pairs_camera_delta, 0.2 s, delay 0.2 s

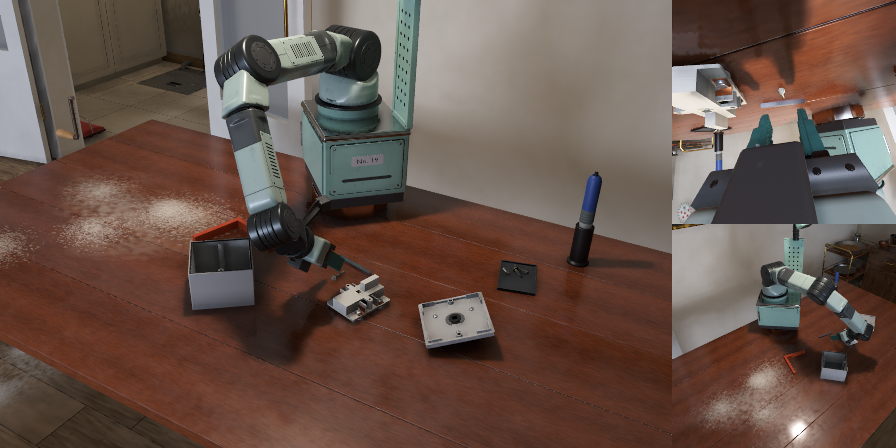R -15 73 1415, 43 30 85, -80 -30 52, 38. Camera 820, 1 -87 -49

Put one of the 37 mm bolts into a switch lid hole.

position x=+3 y=+6 z=+8 rotation rx=+0.1 ry=+0.2 rz=-0.3 grip=-21
